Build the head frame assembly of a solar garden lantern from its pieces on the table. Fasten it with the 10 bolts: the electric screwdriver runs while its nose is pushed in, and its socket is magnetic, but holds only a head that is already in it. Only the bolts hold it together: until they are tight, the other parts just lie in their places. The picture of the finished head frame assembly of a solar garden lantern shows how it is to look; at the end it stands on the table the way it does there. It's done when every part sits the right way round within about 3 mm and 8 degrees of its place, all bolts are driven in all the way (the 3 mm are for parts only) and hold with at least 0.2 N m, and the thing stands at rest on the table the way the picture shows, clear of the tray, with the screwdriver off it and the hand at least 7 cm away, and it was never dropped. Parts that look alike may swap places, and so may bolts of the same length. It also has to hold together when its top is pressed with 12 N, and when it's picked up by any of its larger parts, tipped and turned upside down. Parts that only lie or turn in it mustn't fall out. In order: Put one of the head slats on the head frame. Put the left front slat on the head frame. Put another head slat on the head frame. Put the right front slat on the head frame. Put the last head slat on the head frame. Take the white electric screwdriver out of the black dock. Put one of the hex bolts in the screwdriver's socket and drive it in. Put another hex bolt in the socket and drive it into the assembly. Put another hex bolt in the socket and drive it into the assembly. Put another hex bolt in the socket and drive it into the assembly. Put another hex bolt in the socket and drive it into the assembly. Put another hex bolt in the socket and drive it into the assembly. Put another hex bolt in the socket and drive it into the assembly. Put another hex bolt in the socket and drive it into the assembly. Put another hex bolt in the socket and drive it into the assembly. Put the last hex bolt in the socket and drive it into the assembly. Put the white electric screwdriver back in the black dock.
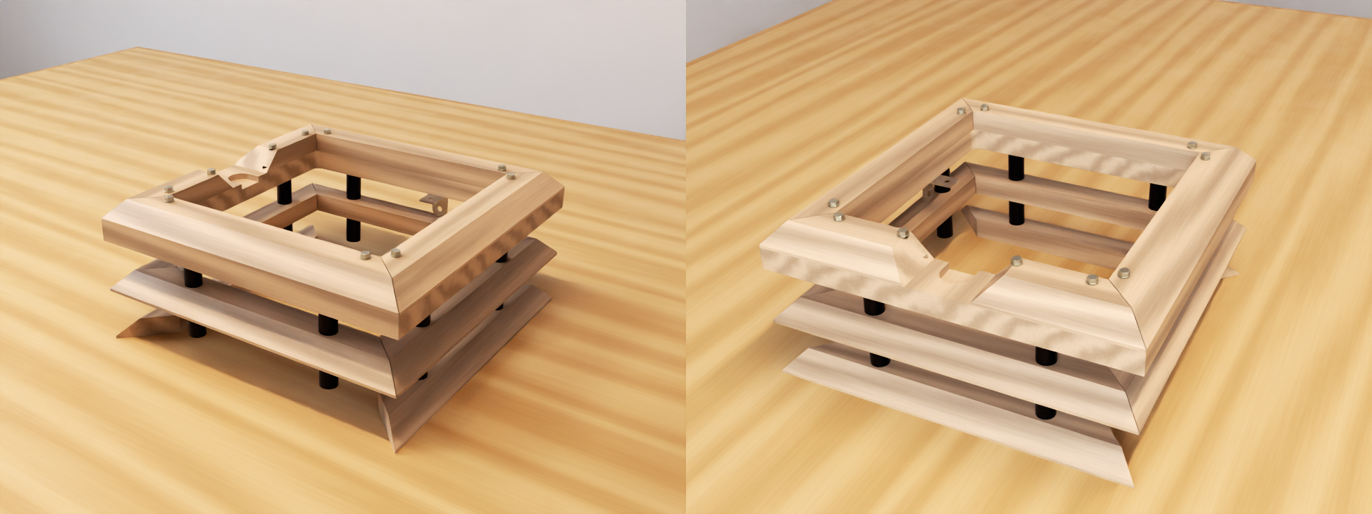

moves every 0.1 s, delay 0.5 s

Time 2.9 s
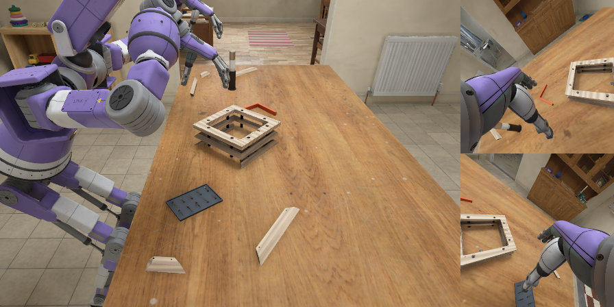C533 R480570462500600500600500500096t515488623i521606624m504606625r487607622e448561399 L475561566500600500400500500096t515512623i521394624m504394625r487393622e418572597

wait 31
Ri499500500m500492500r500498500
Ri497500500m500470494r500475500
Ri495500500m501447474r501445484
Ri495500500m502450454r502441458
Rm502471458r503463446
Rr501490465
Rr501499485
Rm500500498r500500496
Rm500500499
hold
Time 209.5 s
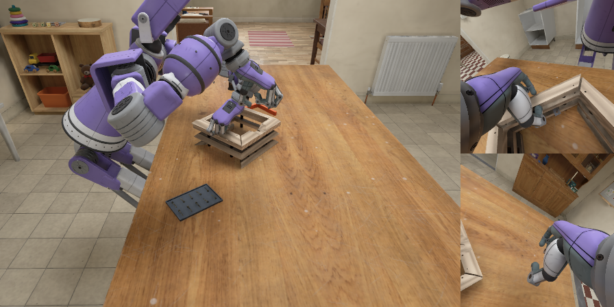C533 R519584446500600500599500483026t516518606i516575607m506544574r490540566e446570403 L489628490483597518567498574017t517475607i517432607m506455563r490457556e499591567

hold
hold
hold
hold
hold
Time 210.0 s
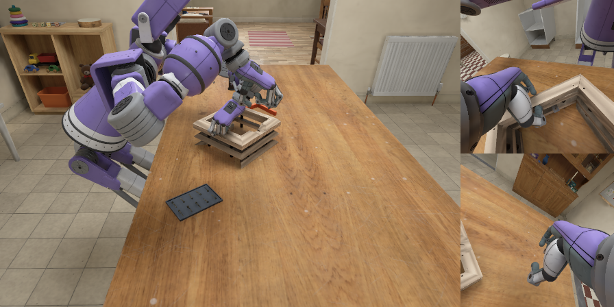C533 R519584446500600500599500483026t516518606i516575607m506544574r490540566e446570403 L489629490483597518567498574017t517475607i517432607m506455563r490457556e499592568

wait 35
L500501500
hold
L500502500
hold
hold
hold
hold
Li501507497
hold
hold
Lt500495499i501505498
Lt500499500i500501500
Lt500501500i500499500
Lt500502500i500498500
Lt500503500i500498500
Lt499504500i499497500m500500501
Lt499505500i499495500m500501504r500501503
Lm500502507r500502506
Lm500501507r500503507
Lm500500506r500501506
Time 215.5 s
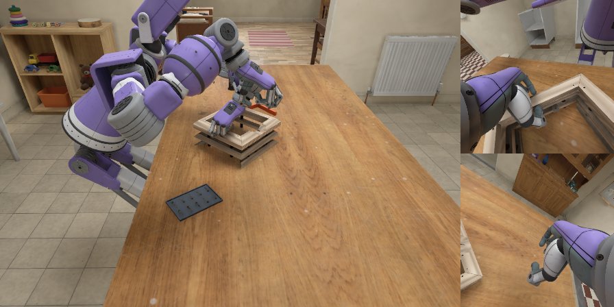C533 R519584446500600500599500483026t516518606i516575607m506544574r490540566e446570403 L489630490483597518567498574020t517478606i518430607m506455563r490457556e499592568

Lm500499505r500500504
L500500500
L500499500m500499504
L500496501m500499504r500500501
L500492500m500500504
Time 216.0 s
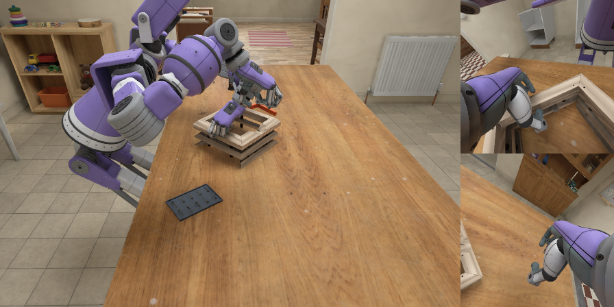C533 R519584446500600500599500483026t516518606i516575607m506544574r490540566e446570403 L489630490483597518567498574026t516482606i517425607m506457570r490460564e499592568

L502487499499500499500m500500501e502490501
L504483497498500497500m500500499
L508481493495499495500
L511480489493499493500
L515480486491500491500
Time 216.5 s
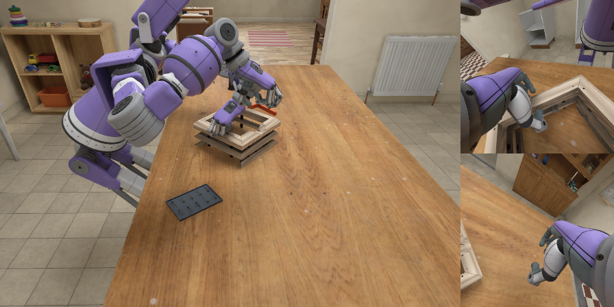C533 R519584446500600500599500483026t516518606i516575607m506544574r490540566e446570403 L489627490483597518567498574026t516482606i517425607m506456576r490460566e499591568

L516483487491500491500
L512488490493499493500
L508493494495499495500
L504496497
hold
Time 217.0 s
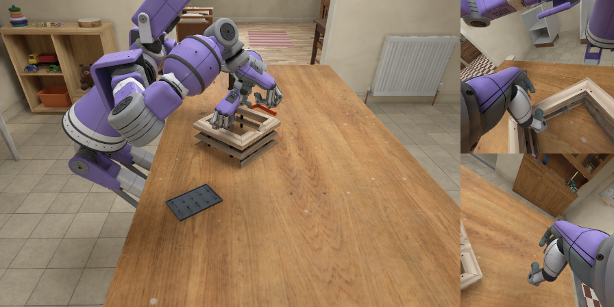C533 R519584446500600500599500483026t516518606i516575607m506544574r490540566e446570403 L496617485494600506567499574026t516482606i517425607m506456575r490460566e500585567

hold
hold
hold
hold
hold
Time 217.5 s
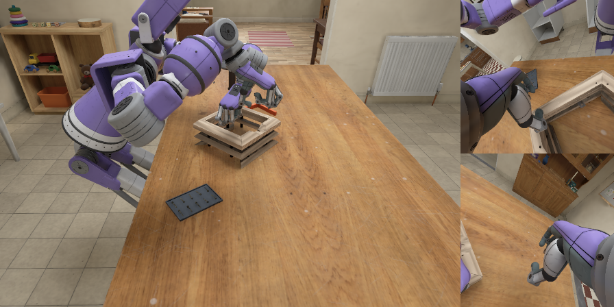C533 R519584446500600500599500483026t516518606i516575607m506544574r490540566e446570403 L499614482500600500566500575026t516482606i517425607m506456575r490460566e500583567

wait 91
Lt500500502i500498503m500501501
Lt501505509i499491512m499499513r500501506
Lt502515516i501480517m498484536r499497528
Lt501524514i503475512m498460546r497469551
Lt499524507i505481505m499446534r496441547
Lm500454514r498444525
Lt498507499i502497500m500476501r501468505
Lm500489499r501484498
hold
hold
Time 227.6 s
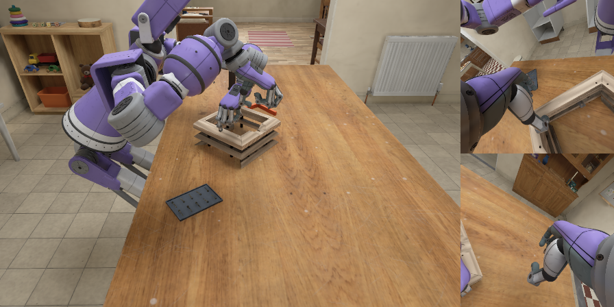C533 R519584446500600500599500483026t516518606i516575607m506544574r490540566e446570403 L499614482500600500566500575082t517506624i519397625m504420624r487432618e500583567

hold
hold
hold
hold
hold
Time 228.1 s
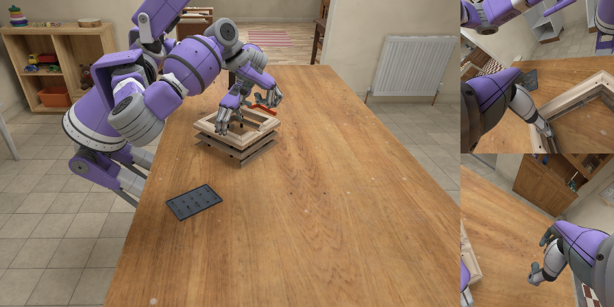C533 R519584446500600500599500483026t516518606i516575607m506544574r490540566e446570403 L499614482500600500566500575096t515513623i521394624m504393625r487394622e500583567

hold
L501500502
L502499507499498498500
L504498513498496497500
L506497523496493495500e500498534
L507496532495490493500
L509495541495487490500
L510495545494486489500
L511495546494486489500
L511496547495485489500
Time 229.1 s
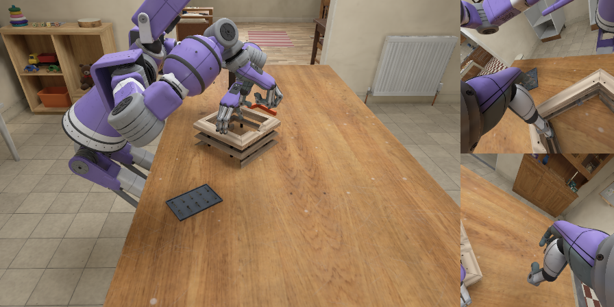C533 R519584446500600500599500483026t516518606i516575607m506544574r490540566e446570403 L500614486503600498563500578096t515513623i521394624m504393625r487394622e500583575

L511496545496485488500e475497552
L510496544497486488500
L511496545498486488500
L513496547498485488500
L514496547499485487500
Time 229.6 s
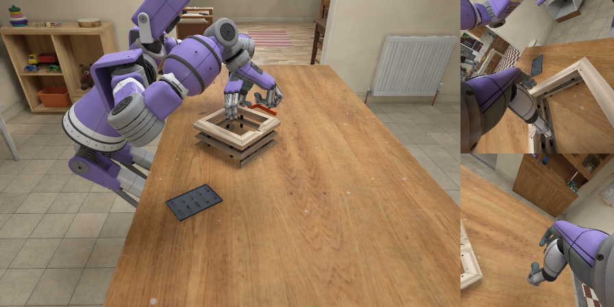C533 R519584446500600500599500483026t516518606i516575607m506544574r490540566e446570403 L507611511526596490539499592096t515513623i521394624m504393625r488394622e494584606

L514496546500485487500
L515496542500486488500
L517496541501486488500
L519496540502487488500e472495519
L521496539502487488500
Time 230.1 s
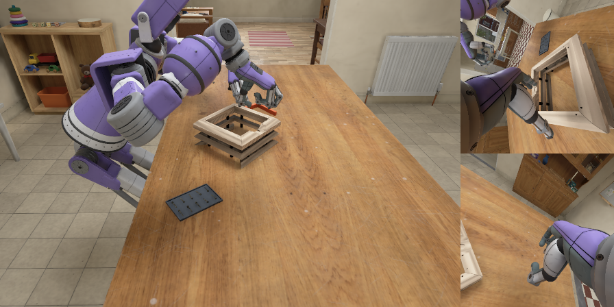C533 R519584446500600500599500483026t516518606i516575607m506544574r490540566e446569403 L514609533547588495515498599096t515513623i521394624m504393625r488394622e477583629

L522496540502487489500
L521496540503487489500
L519496541504487489500
L517497543504486489500
L515496545505486489500
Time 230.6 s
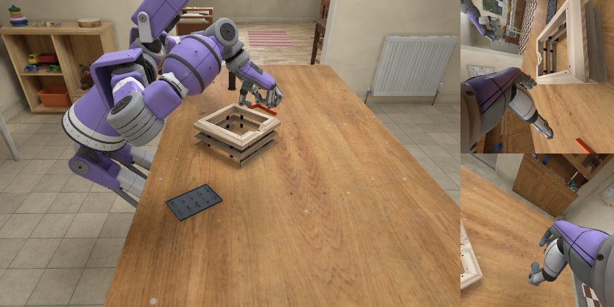C533 R519584446500600500599500483026t516518606i516575607m506544574r490540566e446570403 L526606558567573512486497599096t515513623i521394624m504393625r488394622e461582642

L512497545506486488500
L510498546507485488500
L507498547508484488500
L504497545509483489500
L502496544509483489500
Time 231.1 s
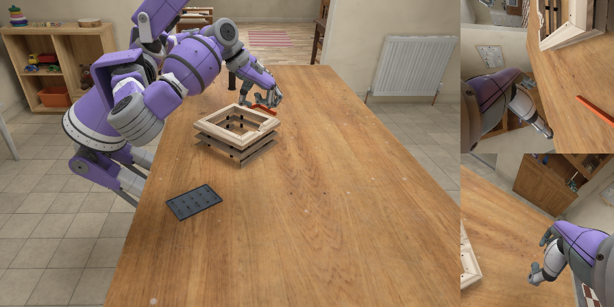C533 R519584446500600500599500483026t516518606i516575607m506544574r490540566e446569403 L535603578574560531464497593096t515513623i521394624m504393625r488394622e450582647

L503495543510484489500
L506495545511483489500
L509497544511484491500
L511498543511485492500e505502499
L511498538509487493500
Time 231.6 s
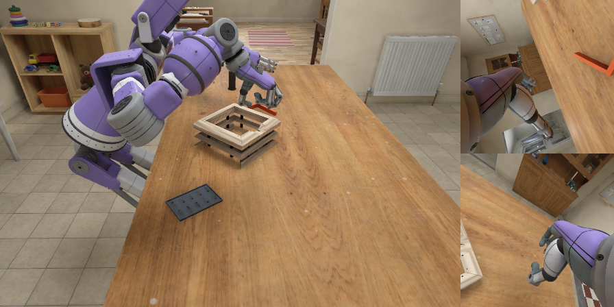C533 R519584446500600500599500483026t516518606i516575607m506544574r490540566e446569403 L540601603572538558438496579096t515513623i521394624m504393625r488394622e441582650

L509496533508489494500
L506498523506492497500
L505499514504495498500
L503500506
hold
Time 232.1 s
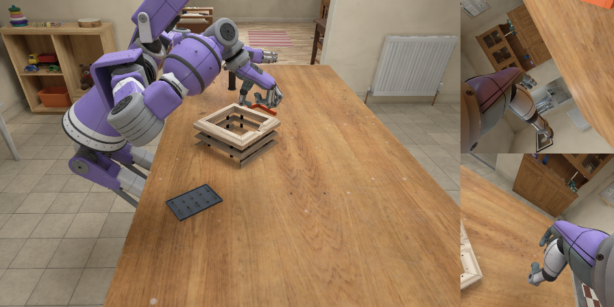C533 R519584446500600500599500483026t516518606i516575607m506544574r490540566e446570403 L544598630555511583417496555096t515513623i521394624m504393625r488394622e441583650

hold
hold
hold
hold
B499500500
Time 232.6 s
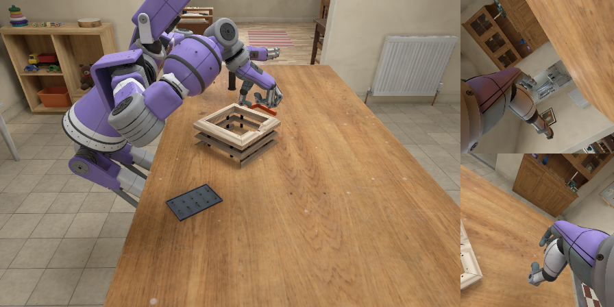C533 R519584446500600500599500483026t516518606i516575607m506544574r490540566e446570403 L546597637548504588412496548096t515513623i521394624m504393625r488394622e442584650

B491500500
B478500500
B464499500
B452499500
B444498500
B438498500
B437499500
B441499500
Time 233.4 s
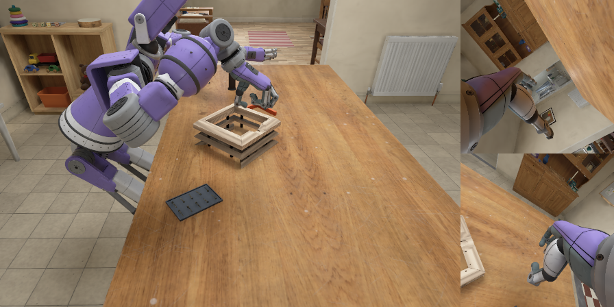C533 R508584446500600500599500483026t516518606i516575607m506544574r490540566e438570403 L536597637548504588412496548096t515513623i521394624m504393625r488394622e434584649

B450499500
B461499500
B474499500
B489500500
hold
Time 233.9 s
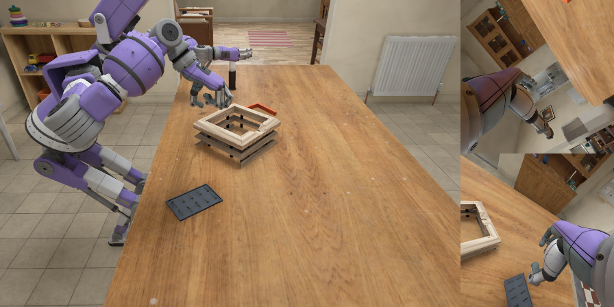C533 R476583445501600500599499483026t516518606i516575607m506544574r490540566e407570402 L504596636548504588412497548096t515513623i521394624m504393625r488394622e403584649

hold
hold
hold
hold
hold
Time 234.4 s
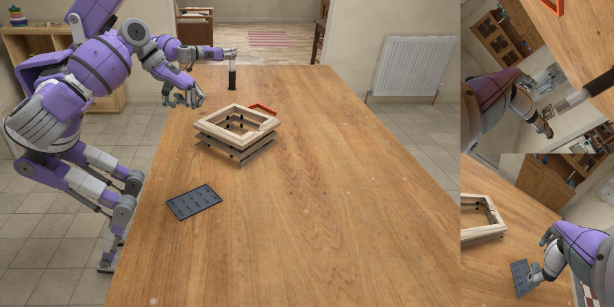C533 R467584445500600500599500483026t516518606i516575607m506544574r490540566e394570402 L495597635548504588412496548096t515513623i521394624m504393625r488394622e391584648

hold
hold
hold
hold
hold
hold
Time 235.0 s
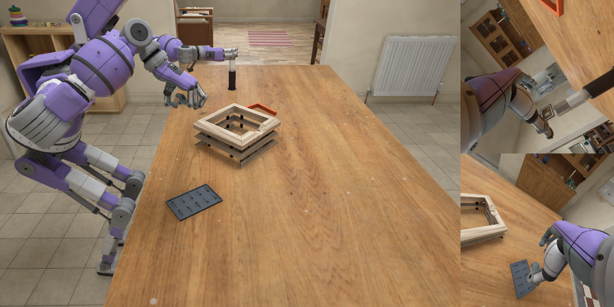C533 R467584445500600500599500483026t516518606i516575607m506544574r490540566e395570402 L495597635548504588412496548096t515513623i521394624m504393625r488394622e391584648

hold
L500501500
L499508500
L499517500
L498526500
L496532500
L496532500
L498527500500499500500
L499515500
L500505500
hold
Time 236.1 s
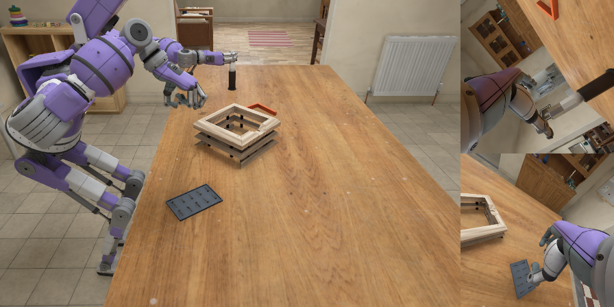C533 R467584445500600500599500483026t516518606i516575607m506544574r490540566e395570402 L494605635548504588412496548096t515513623i521394624m504393625r488394622e391587648

hold
hold
hold
hold
hold
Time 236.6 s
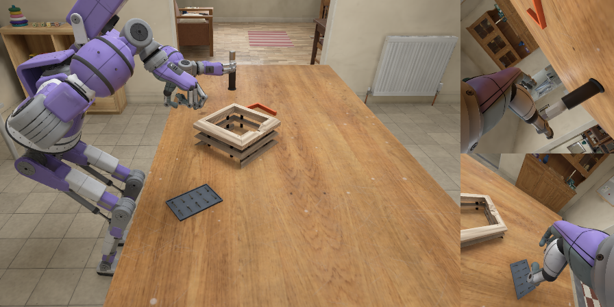C533 R467584445500600500599500483026t516518606i516575607m506544574r490540566e395570402 L493614636547504588412496547096t515513623i521394624m504393625r488394622e392589647

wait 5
L501500503
L503501508
L508501517
L512501526
L515501532
L517501535
L517501534
L516501532
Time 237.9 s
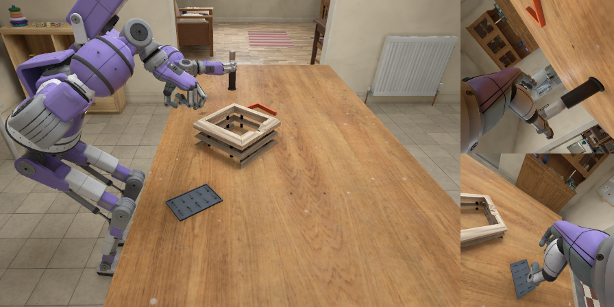C533 R467584445500600500599500483026t516518606i516575607m506544574r490540566e395570402 L496614641547504588412496547096t515513623i521394624m504393625r488394622e391589648

L514500529
L511499524
L510500521e505497499
L508501517
L507500513500501500500
